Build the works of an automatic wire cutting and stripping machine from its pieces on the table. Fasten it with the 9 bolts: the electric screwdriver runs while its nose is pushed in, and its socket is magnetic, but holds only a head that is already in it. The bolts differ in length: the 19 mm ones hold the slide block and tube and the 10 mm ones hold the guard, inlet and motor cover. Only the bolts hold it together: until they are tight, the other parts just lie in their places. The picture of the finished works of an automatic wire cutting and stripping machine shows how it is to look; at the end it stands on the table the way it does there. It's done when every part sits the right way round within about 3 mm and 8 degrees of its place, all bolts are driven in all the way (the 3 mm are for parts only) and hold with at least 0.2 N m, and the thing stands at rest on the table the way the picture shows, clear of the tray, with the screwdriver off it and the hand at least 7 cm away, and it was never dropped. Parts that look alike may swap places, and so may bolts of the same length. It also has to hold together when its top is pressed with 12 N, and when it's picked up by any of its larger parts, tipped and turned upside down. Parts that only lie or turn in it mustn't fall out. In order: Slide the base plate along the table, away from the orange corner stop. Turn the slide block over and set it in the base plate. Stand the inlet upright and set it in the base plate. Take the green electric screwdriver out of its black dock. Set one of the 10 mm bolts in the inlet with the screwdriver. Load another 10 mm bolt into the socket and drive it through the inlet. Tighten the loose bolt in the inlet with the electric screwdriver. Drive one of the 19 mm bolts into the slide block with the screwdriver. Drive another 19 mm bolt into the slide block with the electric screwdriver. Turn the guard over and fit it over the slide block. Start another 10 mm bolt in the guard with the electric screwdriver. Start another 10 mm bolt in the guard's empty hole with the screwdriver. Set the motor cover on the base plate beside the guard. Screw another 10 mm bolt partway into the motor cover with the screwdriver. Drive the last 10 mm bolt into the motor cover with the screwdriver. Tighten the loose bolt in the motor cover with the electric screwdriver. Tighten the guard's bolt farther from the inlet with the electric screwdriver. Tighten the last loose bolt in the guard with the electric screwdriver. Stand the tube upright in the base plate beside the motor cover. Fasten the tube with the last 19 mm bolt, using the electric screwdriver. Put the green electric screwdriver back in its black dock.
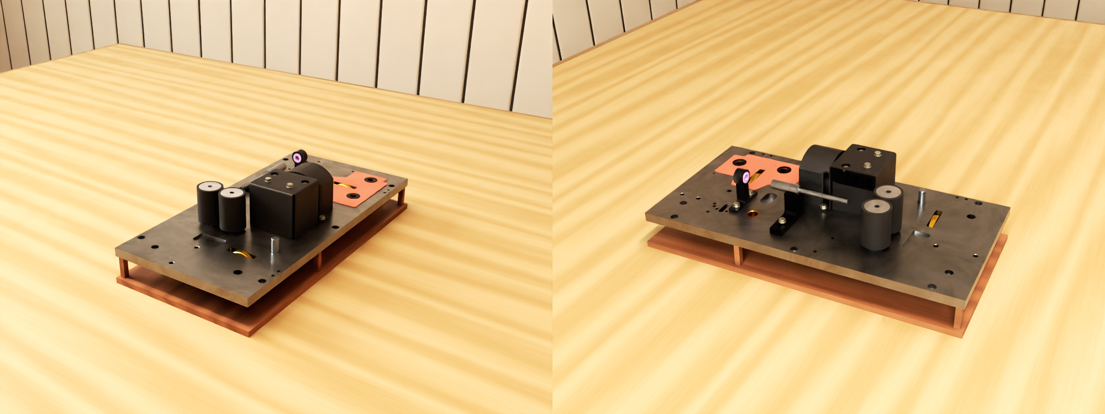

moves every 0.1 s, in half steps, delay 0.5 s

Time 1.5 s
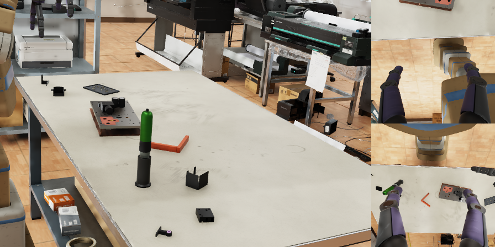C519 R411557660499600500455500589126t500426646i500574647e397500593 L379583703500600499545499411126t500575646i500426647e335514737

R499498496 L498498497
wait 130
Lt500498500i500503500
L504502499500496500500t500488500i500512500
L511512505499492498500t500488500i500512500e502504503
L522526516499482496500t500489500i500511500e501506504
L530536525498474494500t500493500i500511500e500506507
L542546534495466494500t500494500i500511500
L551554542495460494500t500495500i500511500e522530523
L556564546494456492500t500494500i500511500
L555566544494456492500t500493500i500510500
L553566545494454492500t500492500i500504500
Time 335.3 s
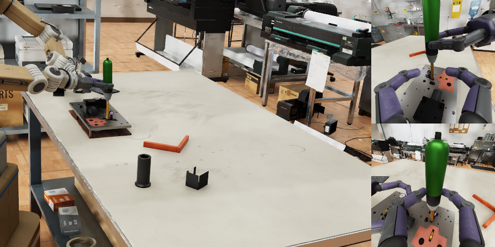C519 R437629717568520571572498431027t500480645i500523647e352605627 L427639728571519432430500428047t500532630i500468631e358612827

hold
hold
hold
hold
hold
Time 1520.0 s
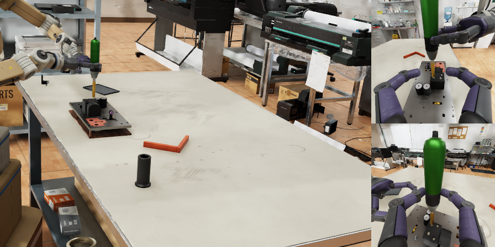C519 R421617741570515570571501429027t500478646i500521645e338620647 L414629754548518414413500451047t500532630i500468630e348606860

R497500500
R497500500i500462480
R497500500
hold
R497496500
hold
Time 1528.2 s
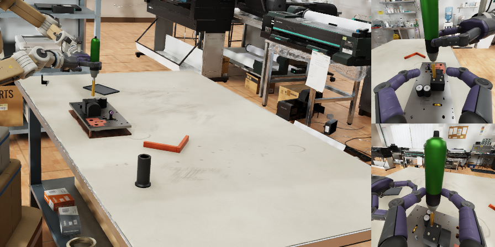C519 R421616740570515570571500429027t500479645i500522646e338620648 L414627754549518415413500450048t500533630i500468630e348607860

hold
hold
Ri500460478
hold
hold
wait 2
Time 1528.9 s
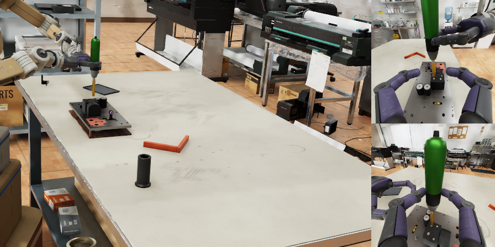C519 R421616740570515570571500429027t500479645i500522646e338620647 L414627755549518415413500450048t500533630i500468630e347606861

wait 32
Rt500527488
hold
hold
hold
hold
hold
hold
hold
hold
hold
hold
hold
hold
hold
hold
hold
hold
hold
hold
hold
Ri500460477
hold
hold
hold
hold
Ri500461478
hold
hold
hold
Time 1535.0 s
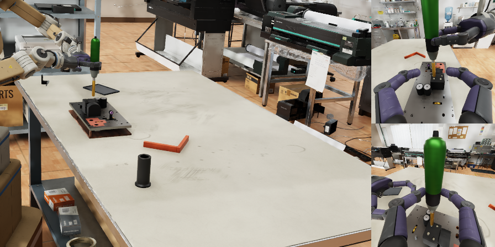C519 R421616740570515570571500429027t500478645i500522646e338620647 L414627755549518415413500450048t500533630i500468630e347607861

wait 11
R498496497
R495498494
R494498492
R494500492502500499500
R494500492
R494502492
R494500492
R495502494
R498504497
R497506500
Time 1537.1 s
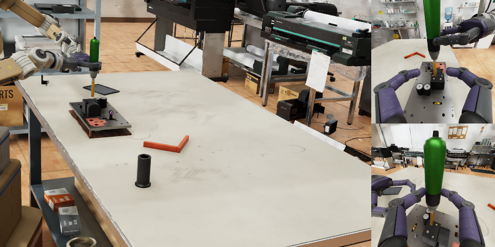C519 R421616739570515570571500429027t500478645i500522646e337620646 L414627755549518415413500450048t500533630i500468630e347607861

R496504501
R496502501
R497500500
R497502500
R497502500
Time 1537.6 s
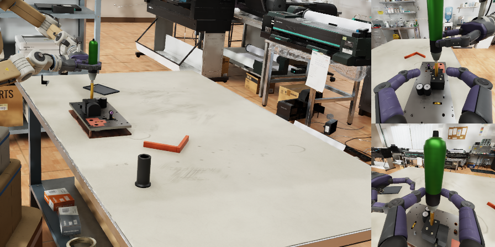C519 R420618737570514570571501429027t500478645i500522646e336620645 L414627755549518415413500450048t500533630i500468630e347607861

R498504501
R497496500
hold
hold
hold
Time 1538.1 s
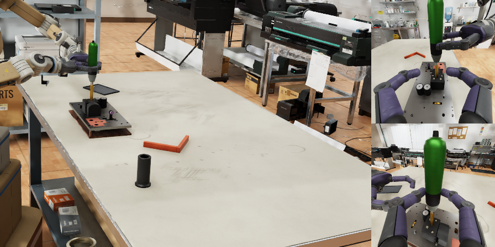C519 R420619737570514570571501429027t500478645i500522646e335621645 L414627755549518415413500450048t500533630i500468630e347607861

hold
hold
hold
hold
hold
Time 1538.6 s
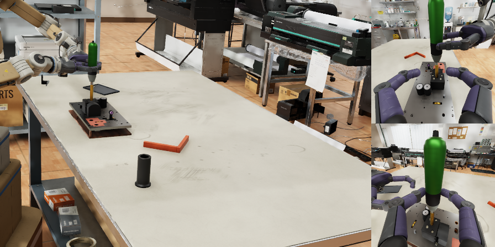C519 R420619737570514570571501429027t500478645i500522646e335621645 L414627755549518415413500450048t500533630i500468630e347607861

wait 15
L501496494
L507496480
L515496459
L522496442
L524494435
L524494441
L519496451
R498496501 L514496468
L507496482
L501496494
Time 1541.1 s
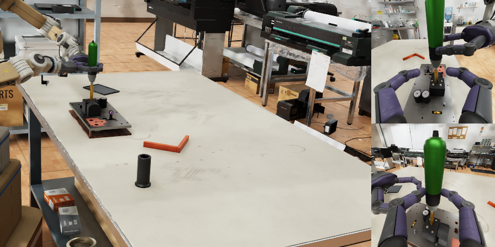C519 R420619737570514570571501429027t500478645i500522646e335621645 L417627747549518414413500451048t500533630i500468630e351608854

hold
hold
Lt500496500i500505500
hold
Li500505500
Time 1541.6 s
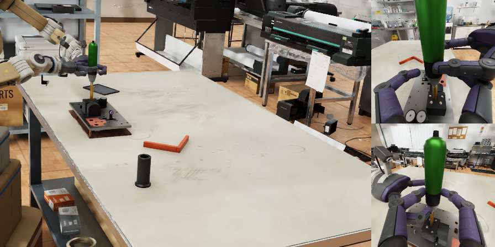C519 R420619737570514570571501429027t500478645i500522646e335621645 L422627736549518414413500451048t500533630i500468630e356609843

Lt500494500i500505500
Li500505500
Li500505500
Lt500502500i500505500
Lt500502500i500501500
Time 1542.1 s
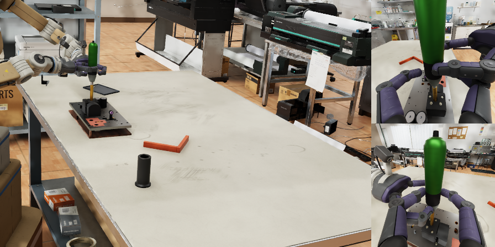C519 R420619737570514570571501429027t500478645i500522646e335621645 L422627736549518415413500450041t500529630i500472630e356609843

Lt500494497i500511495
Lt500486494i500520489
Lt500483492i500525485
Li500523486
Lt500483492i500525486
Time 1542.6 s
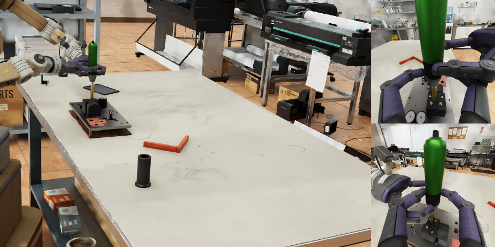C519 R420619737570514570571501429027t500478645i500522646e335621645 L422627736549518415413500450032t500526630i500477631e356609843

hold
hold
hold
Lt500483491
hold
hold
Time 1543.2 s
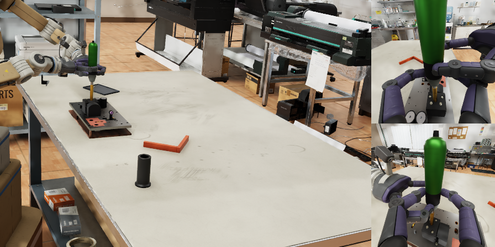C519 R420619737570514570571501430027t500478645i500522646e335621645 L422627736549518414413500451027t500524630i500480630e356609843

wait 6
Rt500521492i500469485
Rt500507498i500488497
Rt500499500i500501500
Rt500497500i500503500
Rt500496500i500505500
R498498501t500495500i500505500
R498500501499500498500t500496500
hold
hold
hold
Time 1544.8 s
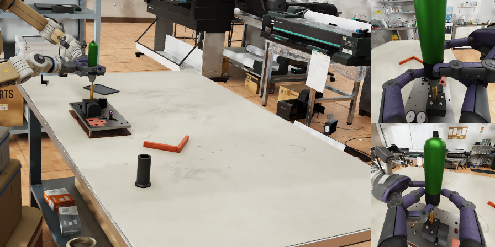C519 R420619737570514570571501429033t500475646i500524646e335621645 L422627736549518415413500450027t500523629i500480630e356609843

hold
R497496502498500501500
R497496502496500505500
R497494502493500508500
R498494501490500510500
R498494501490500510500
R497494500493500508500
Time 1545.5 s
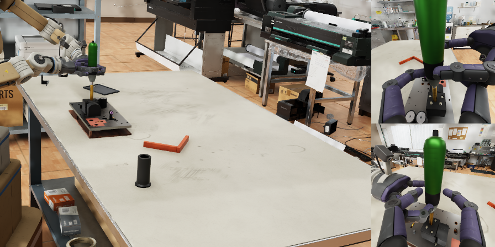C519 R420620737570514570571500429042t500470646i500529646e335621645 L422627736549518415413500450027t500523629i500480630e356609843

R497496500
hold
hold
hold
hold
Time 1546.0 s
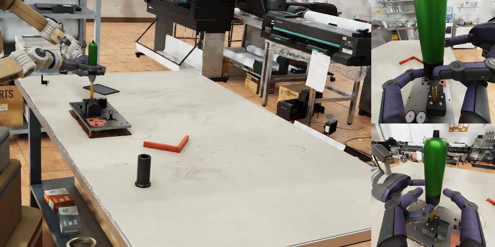C519 R420619737569523569571500429042t500470646i500529646e339618645 L422627736549518415413500450027t500523629i500480630e356609843

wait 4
Rt500502500i500498500
Rt500505500i500496500
hold
Rt500505500i500496500
Rt500505500i500496500
Rt500499500i500496500
Rt500502500i500498500
Rt500513496i500482494
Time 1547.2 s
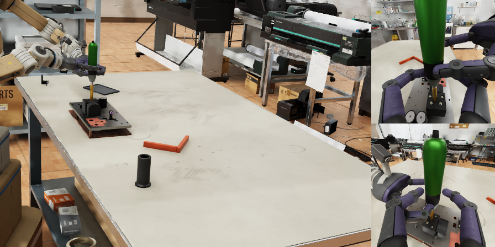C519 R420619737568525569571500429036t500474646i500526646e339617645 L422627736549518415413500450027t500523629i500480630e356609843

Rt500525490i500468485
Rt500529486i500461479
hold
Rt500528487i500460479
hold
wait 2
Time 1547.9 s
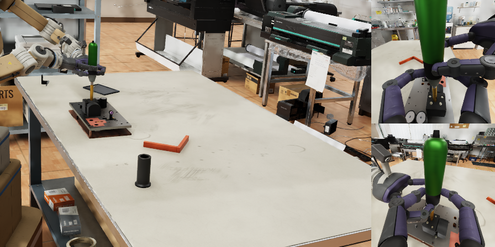C519 R420619737568525569571500429028t500478646i500522646e339617645 L422627736549518415413500450027t500523630i500480630e356609843

Li500525486
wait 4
Lt500484492i500523488
Lt500493497i500511496
Lt500501500i500501500
Lt500503500i500498500
L496498501t500504500i500496500
Lt500509501i500489500
Lt500507500i500488500
Lt500503500i500492500
Li500498500
L497496502
L495496506
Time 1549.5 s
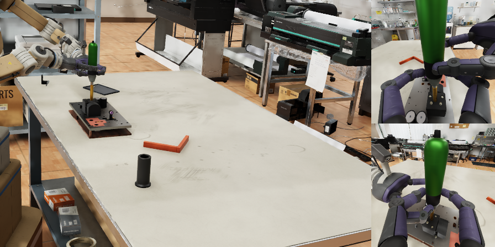C519 R420619737568525569571500429027t500479645i500522646e339617645 L422627736549518415413500450033t500527630i500477630e356609843

L491496514e498494514
L483496525
L477496537
L473498547
L472496550
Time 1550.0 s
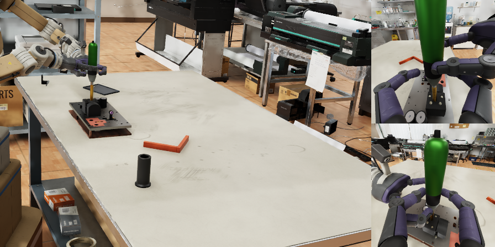C519 R420619737568525569571500429027t500479645i500522646e339617645 L422627736549518415413500450048t500532630i500468631e356609843

L473496544
Ri500460478 L479496533
L485498523
L491498511
L496498505
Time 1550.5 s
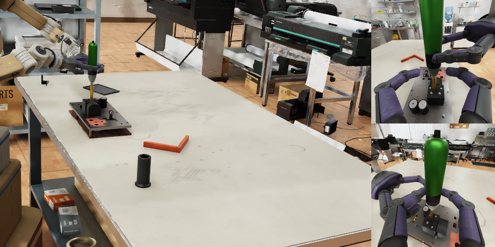C519 R420619737568525569571500429027t500479645i500522646e339617645 L418627744549518415413500450047t500532630i500468631e353608851

hold
hold
hold
hold
hold
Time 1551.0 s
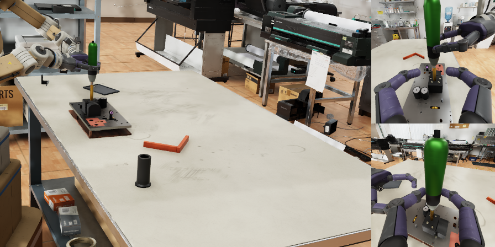C519 R420619737568525569571500429027t500479645i500522646e339617645 L413627751549518415413500450047t500532630i500468631e348608858

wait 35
Lt500501502i500498502
Lt500510509i500489510
Lt500524516i500474516
Lt500534514i500469514
Lt500531506i500473507
Lt500519500i500482501
Li500490499
hold
hold
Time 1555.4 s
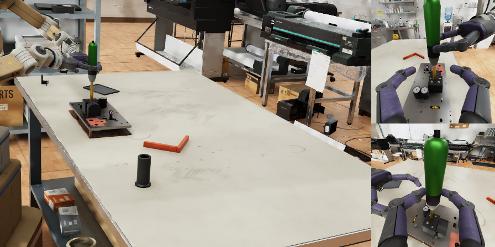C519 R420619737568525569571500429027t500479645i500522646e339617645 L413627751549518415413500450082t500549644i500450644e348608858

hold
hold
hold
hold
hold
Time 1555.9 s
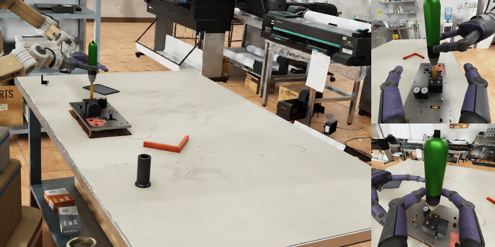C519 R420619737568525569571500429027t500479645i500522646e339617645 L413627751549518415413500450126t500574646i500426647e348608858

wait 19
R498494501 L495498504503502498500t500488500i500512500
R500492500 L491500511511506492500
R500482500 L483502525524512485500t500489500i500511500e509464526
R498470497500500500500 L474504536538520477500t500493499i500511499
R496464498 L467506549549528469500t500494500i500511500
R494460499t500527488 L462512560556538462500t500495500i500512500
R496464501 L460516567559548459500t500494500i500512500
R496476501 L458518568557554459500t500493500i500512500
R497484500 L457514566552560459500t500492500i500512500
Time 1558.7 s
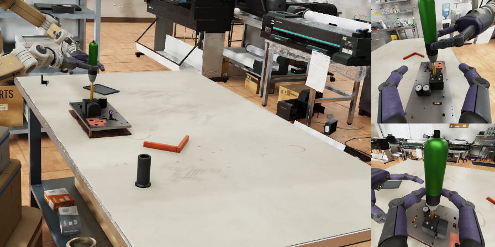C519 R420618737568525569571500429027t500479645i500522646e340617645 L412627754546522414411508454108t500562646i500438647e348605861

R497492500 L459512562548564460500t500492500i500512500
L459512559542566462500t500492500i500512500
L458514561539572462500t500492500i500512500e511446502
L458514561531574465500t500492500i500512500
L459512562527578466500t500489500i500505500
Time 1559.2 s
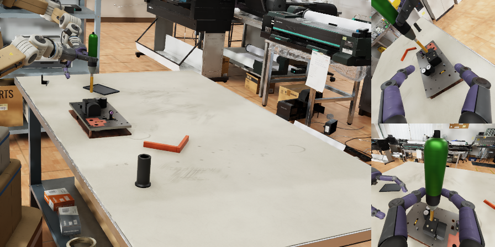C519 R420611737568525569571500429027t500479645i500522646e343613644 L402632769529550418414550499081t500553646i500455647e349588871

L457514563522580466500t500488500i500505500
L456514562517582465500t500488500
L456518559512584466500t500498499i500506499
L458520558509584469500t500490497i500518494
L460518557504582472500t500482494i500528488
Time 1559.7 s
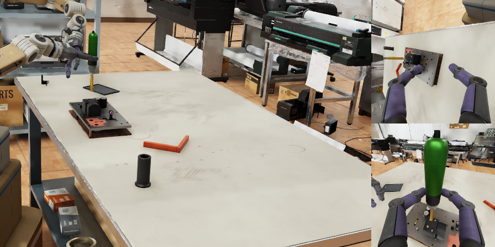C519 R420610737568525569571500429027t500479645i500522646e343613644 L391636785505571430455564562052t500540646i500472647e350575875

L460516557500584473500t500481494i500525489e512474489
L462512557497584472500t500503503i500486505
L465512558496584474500t500510505
L465514560493586473500i500479508
L462514560490584475500
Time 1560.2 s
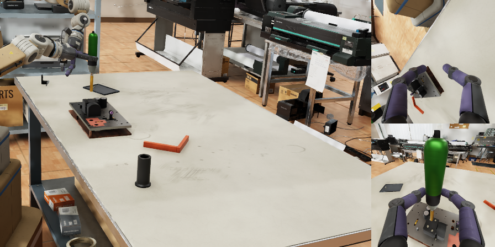C519 R420610737568525569571500429027t500479645i500522646e343613644 L380642802484582445527558577030t500528645i500481645e351569875

L461512558488584477500
L460514557486584478500
L463516554485584479500e498484501
L463516554485584479500
L462514557483586480500
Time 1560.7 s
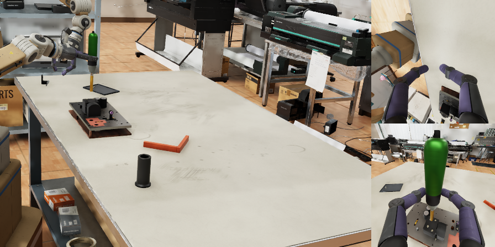C519 R420610737568525569571500429027t500479645i500522646e343613644 L371646818468586460583546532025t500522646i500480646e351563874

L464512559483588483500
L465514558482586486500
L462514557482586486500
L463514554483582487500
L465512548486572491500e487494509
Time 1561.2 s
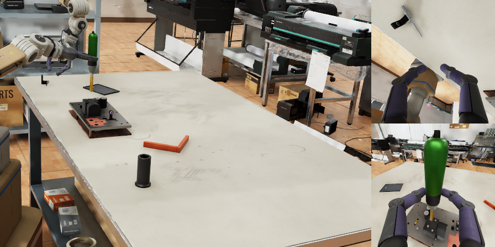C519 R420610737568525569571501429027t500479645i500522646e344613644 L361651833461589475588527460029t500523646i500478647e349560876

L471508538491558494500
L478502524492540496500
L485500513496524498500
L494496505
hold
